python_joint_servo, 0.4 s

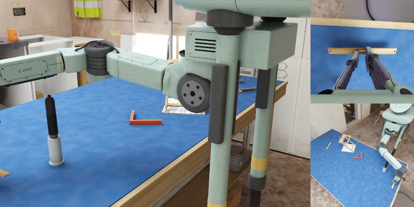R joints 1 99 -98 71 -79 86 -24, 743 353 60, 0 0 -100, 100 5 0, 17. Torso joints 616. Base. Camera -198 788 529, 57 -76 -32, -81 -59 -1
arm.servo_j([0.017, 1.731, -1.706, 1.244, -1.378, 1.492, -0.415])
arm.gripper.move(0.017)
torso.move(0.616)
base.move(0.000, 0.000, 0.000)

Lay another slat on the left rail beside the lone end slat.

arm.servo_j([0.003, 1.842, -1.630, 1.174, -1.298, 1.621, -0.453])
arm.gripper.move(0.011)
